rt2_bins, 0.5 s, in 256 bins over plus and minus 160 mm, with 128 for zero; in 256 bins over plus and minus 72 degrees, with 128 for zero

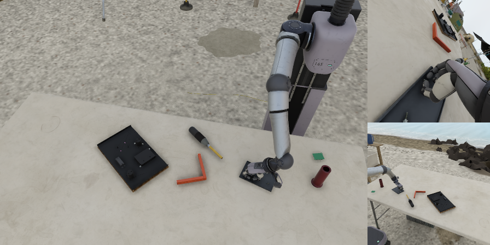R 545 -227 5, -1 0 -100, -11 -99 0, 2, tips 14 29 91, 15 51 92, 5 36 63, -9 34 55. Base. Camera 1229 -364 1125, -64 -15 -76, -22 98 -1

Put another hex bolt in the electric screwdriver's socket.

0 127 128 125 128 128 128 247 128 128 128 128 128 128 128 128 128 128 128 128 128 128 128
